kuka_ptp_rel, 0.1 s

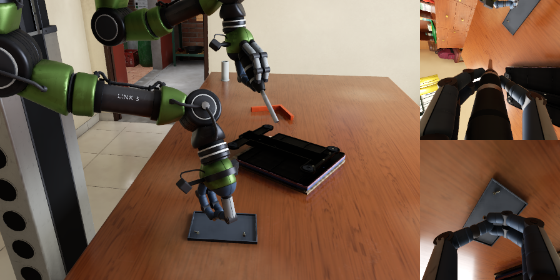R joints -22 -8 85 -33 -65 -99, 403 -132 43, -5 11 -99, -68 72 11, 0, tips 0 -4 128, 12 4 130, -12 4 130. L joints -4 -10 122 5 -106 -44, 463 110 278, 48 -56 -68, -44 52 -73, 19, tips 0 21 145, 12 -16 146, -12 -15 145. Torso joints 783. Base. Camera 512 -728 511, -18 89 -42, 98 19 -2

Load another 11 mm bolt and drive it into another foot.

R: PTP_REL {A1 2.20, A2 0.20, A3 0.33, A4 3.86, A5 -0.85, A6 2.30}
L: GRIP(4.4)
